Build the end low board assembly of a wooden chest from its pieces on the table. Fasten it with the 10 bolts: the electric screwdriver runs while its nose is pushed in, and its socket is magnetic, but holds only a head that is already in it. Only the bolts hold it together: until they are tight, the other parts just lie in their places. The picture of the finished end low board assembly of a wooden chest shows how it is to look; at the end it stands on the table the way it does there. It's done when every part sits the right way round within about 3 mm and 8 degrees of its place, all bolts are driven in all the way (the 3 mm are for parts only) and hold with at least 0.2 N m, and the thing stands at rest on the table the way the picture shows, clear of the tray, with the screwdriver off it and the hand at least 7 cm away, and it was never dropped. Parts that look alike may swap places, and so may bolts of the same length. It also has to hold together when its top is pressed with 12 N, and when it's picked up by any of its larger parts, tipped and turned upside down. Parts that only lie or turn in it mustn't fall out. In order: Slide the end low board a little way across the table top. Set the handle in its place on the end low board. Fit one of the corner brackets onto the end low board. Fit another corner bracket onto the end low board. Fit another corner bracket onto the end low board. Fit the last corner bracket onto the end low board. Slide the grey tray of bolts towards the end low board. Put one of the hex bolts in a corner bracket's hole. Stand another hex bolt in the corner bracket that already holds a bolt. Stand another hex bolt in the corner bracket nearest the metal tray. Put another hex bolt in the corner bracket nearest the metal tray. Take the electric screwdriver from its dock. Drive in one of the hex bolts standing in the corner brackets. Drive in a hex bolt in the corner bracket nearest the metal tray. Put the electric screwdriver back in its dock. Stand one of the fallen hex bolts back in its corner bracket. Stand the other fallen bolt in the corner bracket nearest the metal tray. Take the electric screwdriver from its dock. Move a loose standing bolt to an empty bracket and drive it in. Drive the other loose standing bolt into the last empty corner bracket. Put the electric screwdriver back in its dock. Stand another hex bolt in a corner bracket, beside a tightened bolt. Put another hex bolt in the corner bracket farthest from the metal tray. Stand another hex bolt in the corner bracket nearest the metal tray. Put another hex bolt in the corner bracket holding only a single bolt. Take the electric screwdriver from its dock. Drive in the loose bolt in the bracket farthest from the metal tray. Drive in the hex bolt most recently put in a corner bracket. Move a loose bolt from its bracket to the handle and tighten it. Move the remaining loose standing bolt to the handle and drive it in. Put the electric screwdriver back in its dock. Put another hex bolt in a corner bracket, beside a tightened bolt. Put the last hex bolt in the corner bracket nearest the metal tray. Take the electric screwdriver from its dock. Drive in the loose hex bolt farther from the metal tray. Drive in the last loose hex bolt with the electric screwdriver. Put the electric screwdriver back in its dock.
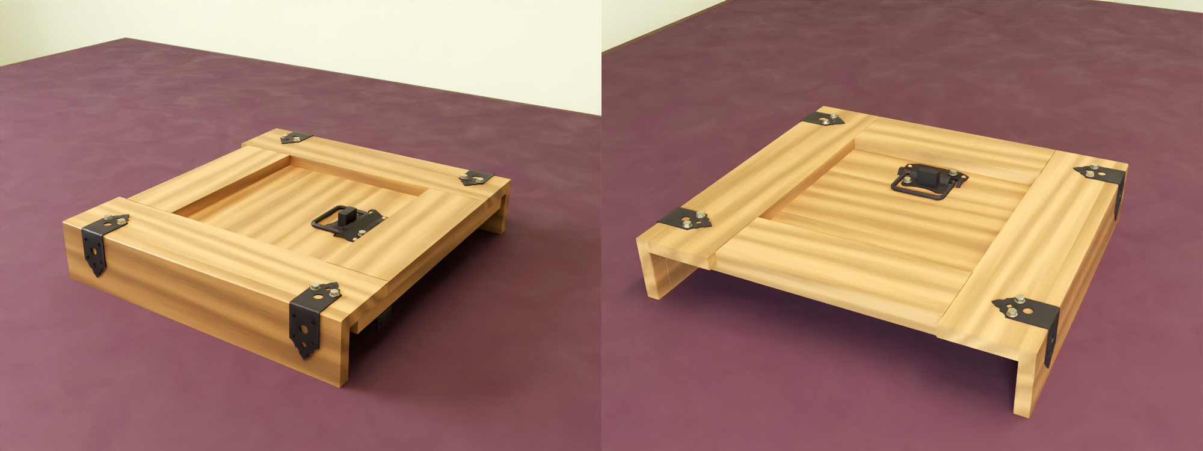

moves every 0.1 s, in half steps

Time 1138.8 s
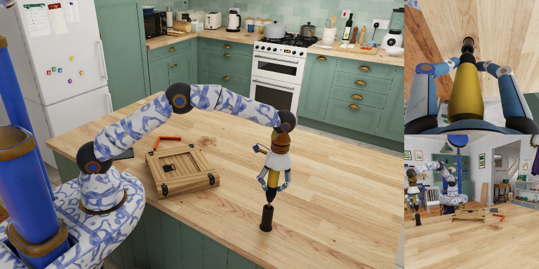C530 R567668455500600500596500529027t500467646i513509645m487509646e484585457

R500428500
R500430500m534476469
R500436500
R499448499i467478470
R499462499
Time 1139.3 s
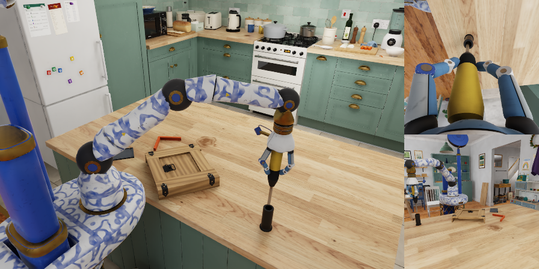C530 R567652455500600500596500529027t500467646i513509645m487509646e482583455

R497480500
R499492501
hold
R500496500m534475469
hold
hold
Rm533475469
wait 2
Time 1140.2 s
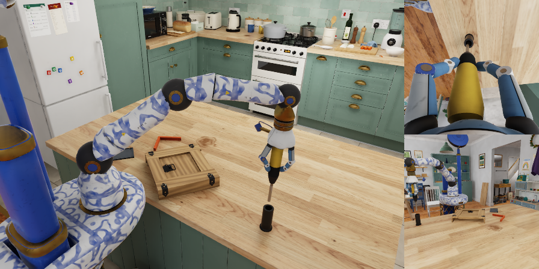C530 R567649455500600500596500529027t500467646i513509645m487509646e482583455

Ri467477470
hold
hold
hold
hold
Rm533475469
hold
hold
Ri468477470
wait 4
Rm532474469
R496496504
R482498519
R465496535501500499500
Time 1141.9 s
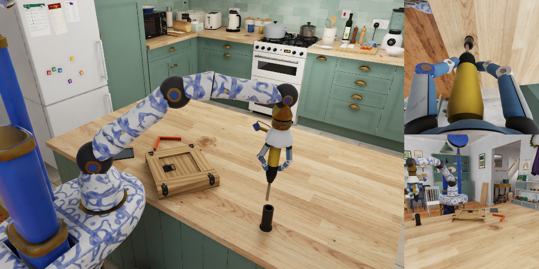C530 R566650457500600500596500529027t500466646i513508645m487508646e481581456

R448496553502500496500
R438496563502500496500i468477471
R434498567503500497500
R435502565
R437506567500500500500i469477471
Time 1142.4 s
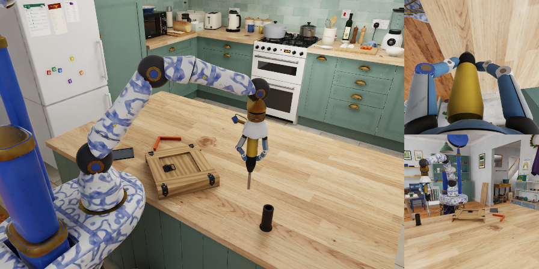C530 R551650473504600502596496529027t500466646i513508645m487508646e465567462

R438512568500500500500
R436516570
R435518571m532475470
R436518573
R439520575
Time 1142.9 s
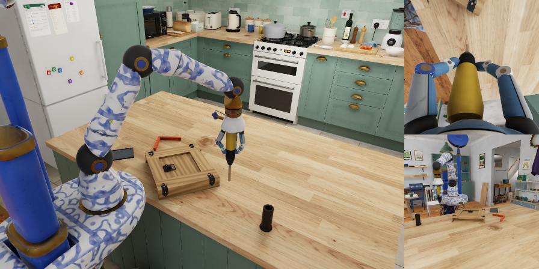C530 R532656494504600501596496529027t500466646i513508645m487508646e454561468

R440520577
R442520573
R445520567
R451520559
R460516545
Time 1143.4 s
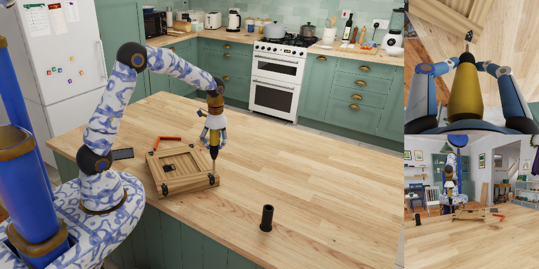C530 R519662511504600501596496529027t500466646i513508645m487508646e448560474

R472510531i470477472
R485502516
R496498504
hold
hold
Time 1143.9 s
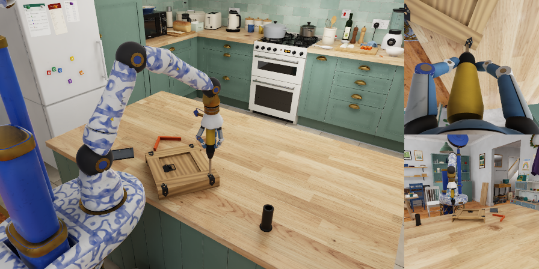C530 R515663515504600502596496529027t500466646i513508645m487508646e447560475

hold
Rt500534484
hold
hold
Rm531475471
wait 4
R497498506i471477472
R494502511m531474471
R491504511
R491504508
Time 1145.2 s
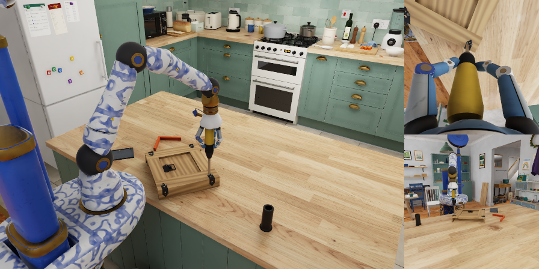C530 R514665517504600502596496529027t500466646i513508645m487508646e447560476

R494504505
R497506503
R499504501i471476473
hold
hold
hold
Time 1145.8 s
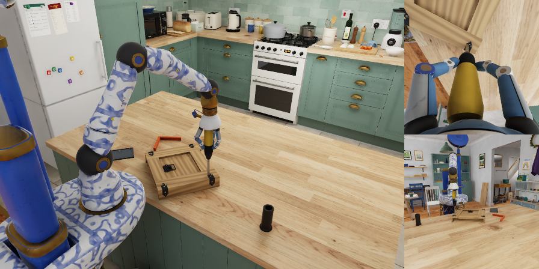C530 R513666518504600502596496529027t500466646i513508645m487508646e447561476

Rm530474471
hold
hold
hold
hold
hold
R499496499m530474472
hold
Ri472476473
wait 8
R497496500
hold
Rm529474472
hold
Ri472476474
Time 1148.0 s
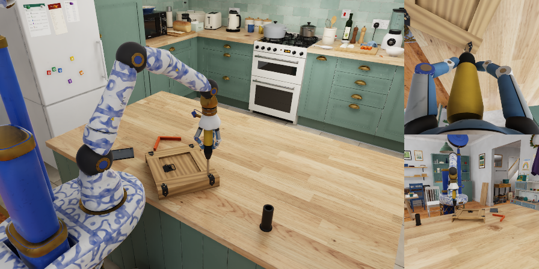C530 R513666518504600502596496529027t500466646i513508645m487508646e447561476

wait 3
R500498500
R500500500
R500500500
R500500500i473476474m529474473
R500500500
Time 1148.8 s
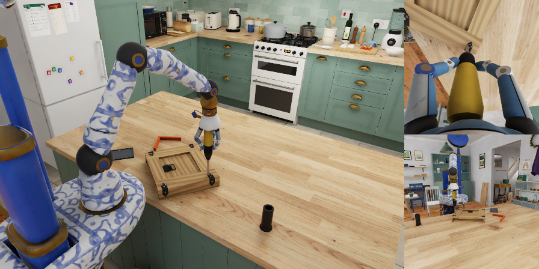C530 R513667518504600502596496529027t500466646i513508645m487508646e447561477

R500500500
R497502500
R500496500
R500496500
hold
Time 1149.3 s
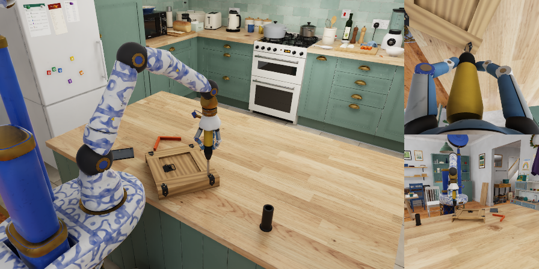C530 R513667518504600502596496529027t500466646i513508645m487508646e447561477

hold
hold
Rm528474473
hold
R500498500
R500502500
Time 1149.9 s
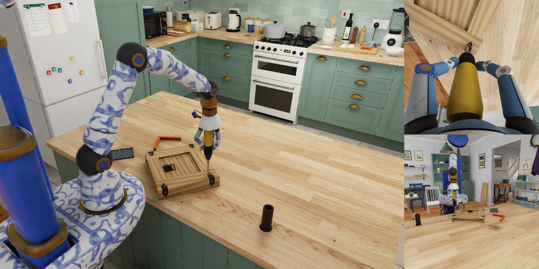C530 R513667518504600502596496529027t500466646i513508645m487508646e447561477

R499504501
R499506501
Ri474476475
hold
Rm528474474
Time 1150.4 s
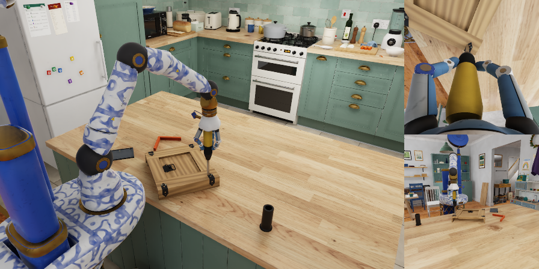C530 R513667518504600502596496529027t500466646i513508645m487507646e448561477

R500504500
hold
hold
R499502499
R499504499
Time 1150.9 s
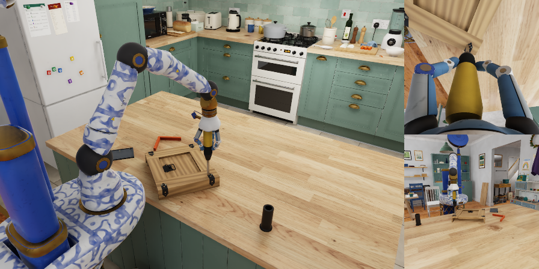C530 R513668518504600502596496529027t500466646i513508645m487507646e448561477

hold
R501504499i474475475
hold
R503502500t500535483m527474474
R501504501i474476475
